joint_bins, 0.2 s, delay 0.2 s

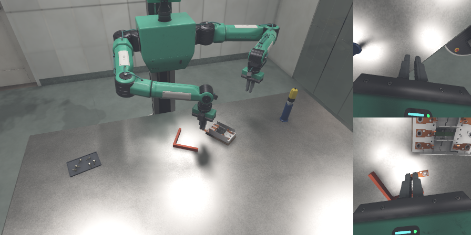R joints 86 7 -94 80 -94 85 116, 594 69 82, -1 -1 -100, 68 74 -1, 4. L joints 82 81 -81 125 90 -92 -11, 434 401 153, 0 0 -100, -81 -58 1, 11. Torso joints 558. Base. Camera 1457 -287 943, -74 19 -65, 25 97 -1

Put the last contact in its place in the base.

127 104 129 94 129 128 134 10 128 128 128 128 128 128 128 25 128 128 128 128
